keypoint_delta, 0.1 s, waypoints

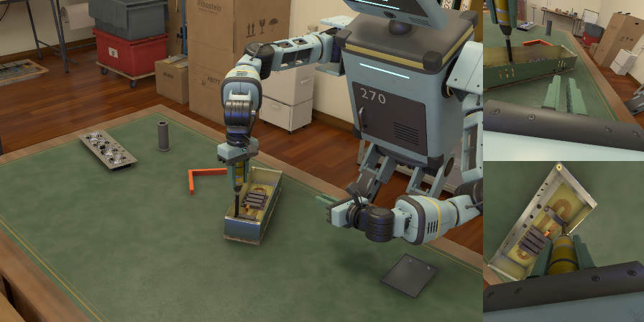R 6 772 1289, 2 100 -2, -77 0 -64, 32. L 244 803 1245, -56 18 81, 82 0 57, 12. Base. Camera 918, 1 48 88, 100 -2 0

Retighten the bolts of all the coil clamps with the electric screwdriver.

R500496500476500479525500520 L500500500501501499501500500 B500499500
